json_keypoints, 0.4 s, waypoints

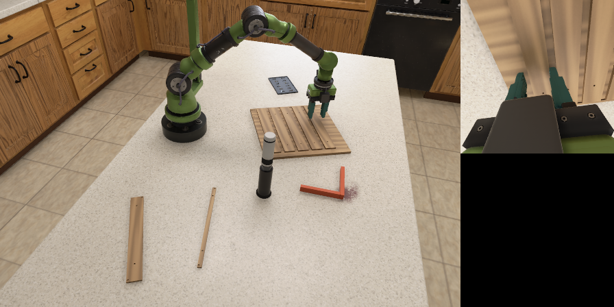R 473 204 38, 0 0 -100, -91 -41 0, 40. Camera 465 -930 772, -22 72 -66, 95 30 1
{"arm": {"points": [472.2, 204.7, 158.2, 500.1, 216.7, 38.3, 445.0, 192.1, 38.2]}}

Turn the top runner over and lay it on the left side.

{"arm": {"points": [485.2, 168.1, 182.6, 511.6, 179.0, 62.7, 459.8, 156.9, 62.5]}}
